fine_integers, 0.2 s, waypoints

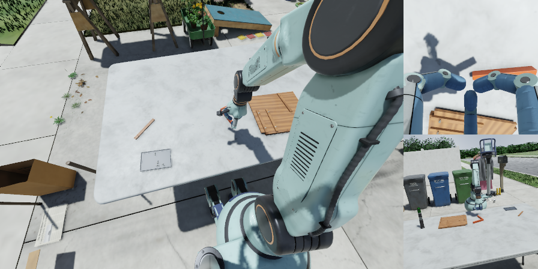R 374 -51 75, 0 0 -100, 94 -34 0, 11, tips 0 -16 129, 11 6 127, -11 6 127. Base. Head -14 62. Camera 41 194 650, 46 -11 -88, -24 -97 0
37448,-5052,7451,25698,17970,1,1100,0,-1596,12874,1055,615,12695,-1075,604,12696,0,0,0,-2446,10811

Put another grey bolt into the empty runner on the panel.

36794,172,6851,25101,18890,108,2737,0,-2116,13202,1890,1095,13220,-1911,1084,13221,0,1,0,-2471,10793
